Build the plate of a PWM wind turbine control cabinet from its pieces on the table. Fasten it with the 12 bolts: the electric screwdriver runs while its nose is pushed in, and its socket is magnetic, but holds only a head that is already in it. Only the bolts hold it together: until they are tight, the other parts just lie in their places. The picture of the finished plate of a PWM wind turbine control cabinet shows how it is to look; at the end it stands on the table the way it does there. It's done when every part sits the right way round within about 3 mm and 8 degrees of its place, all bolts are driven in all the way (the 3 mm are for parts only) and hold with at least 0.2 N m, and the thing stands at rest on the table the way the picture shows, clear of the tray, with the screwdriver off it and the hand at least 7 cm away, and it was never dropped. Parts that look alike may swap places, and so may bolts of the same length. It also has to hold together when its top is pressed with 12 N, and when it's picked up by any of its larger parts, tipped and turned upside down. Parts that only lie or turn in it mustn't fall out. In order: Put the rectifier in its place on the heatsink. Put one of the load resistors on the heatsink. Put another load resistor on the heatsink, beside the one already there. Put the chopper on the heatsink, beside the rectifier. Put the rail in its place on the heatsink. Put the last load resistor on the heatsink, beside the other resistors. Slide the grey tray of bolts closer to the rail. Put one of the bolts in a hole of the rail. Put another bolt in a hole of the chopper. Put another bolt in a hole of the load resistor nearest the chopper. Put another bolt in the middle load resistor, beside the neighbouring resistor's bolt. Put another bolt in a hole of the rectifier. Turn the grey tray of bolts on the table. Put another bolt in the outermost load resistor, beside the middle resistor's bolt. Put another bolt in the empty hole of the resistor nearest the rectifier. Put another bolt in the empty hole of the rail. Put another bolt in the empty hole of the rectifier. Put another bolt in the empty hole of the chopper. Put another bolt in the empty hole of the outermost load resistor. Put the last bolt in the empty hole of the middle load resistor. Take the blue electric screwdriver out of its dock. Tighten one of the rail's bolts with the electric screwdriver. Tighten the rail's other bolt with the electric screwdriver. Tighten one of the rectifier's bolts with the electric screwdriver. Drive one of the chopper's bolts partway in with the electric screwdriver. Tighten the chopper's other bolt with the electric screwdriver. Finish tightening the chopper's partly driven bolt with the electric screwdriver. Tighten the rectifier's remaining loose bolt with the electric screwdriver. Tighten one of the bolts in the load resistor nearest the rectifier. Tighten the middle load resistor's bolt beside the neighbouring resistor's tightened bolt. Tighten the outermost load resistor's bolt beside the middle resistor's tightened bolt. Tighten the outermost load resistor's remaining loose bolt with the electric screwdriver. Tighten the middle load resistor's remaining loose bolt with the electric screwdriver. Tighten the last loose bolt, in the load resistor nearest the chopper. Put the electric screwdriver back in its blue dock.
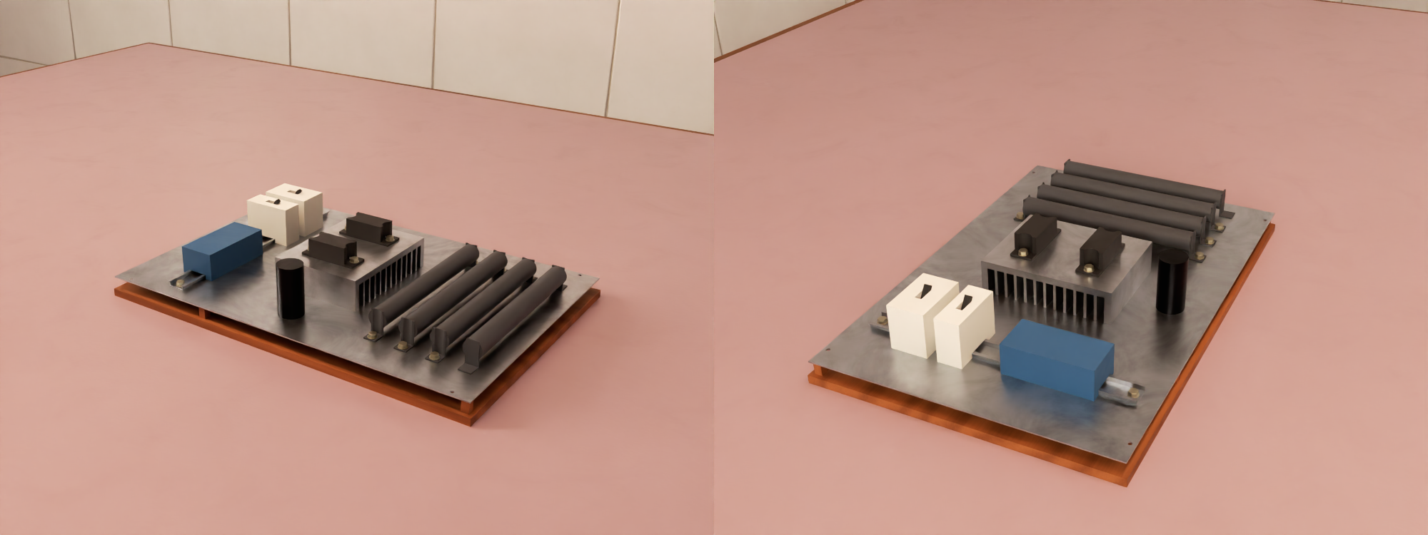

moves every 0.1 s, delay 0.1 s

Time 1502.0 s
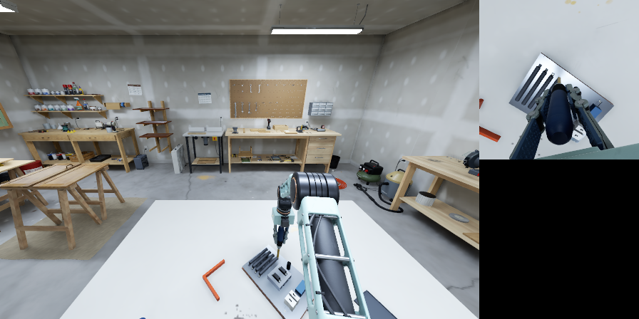C521 R550667403499600500600501501029e542548332

hold
R500504500
R500505500
hold
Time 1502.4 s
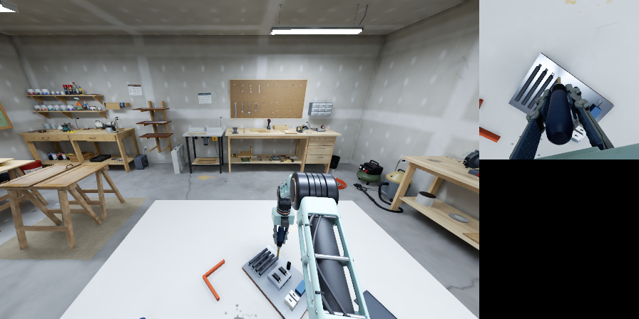C521 R550667403499600500600501501029e542548332

R500505499
hold
hold
R500505500
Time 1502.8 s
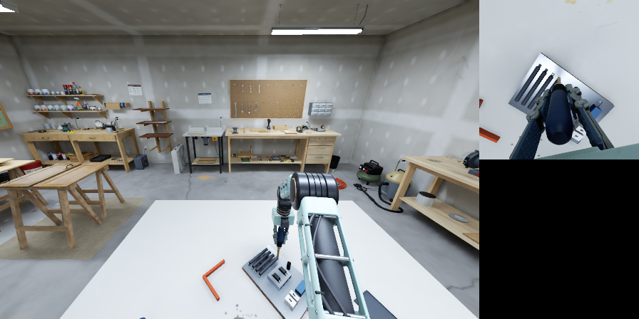C521 R550667403499600500600501501029e542548332

hold
hold
R500505500
hold
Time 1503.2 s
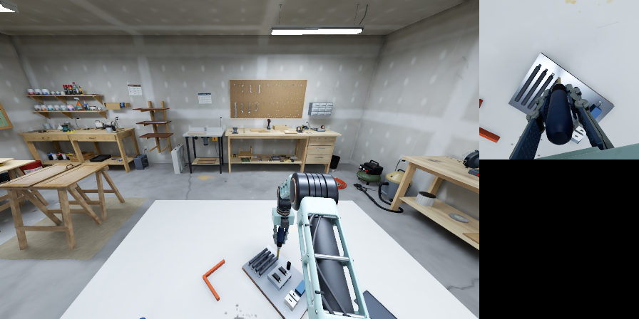C521 R550667403499600500600501501029e542549332

R500506499
hold
hold
R500505500
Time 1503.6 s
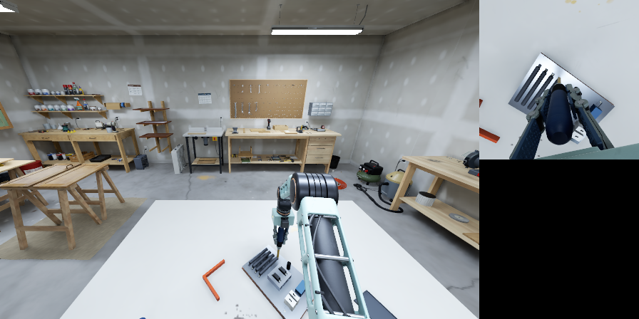C521 R550668403499600500600501501029e542549332

hold
hold
hold
R500506499
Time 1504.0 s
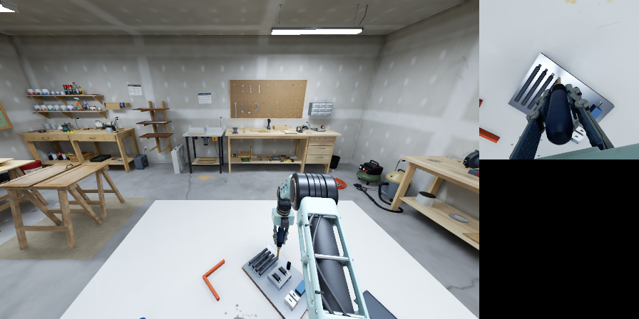C521 R550668403499600500600501501029e542549332

hold
R500505500
hold
hold
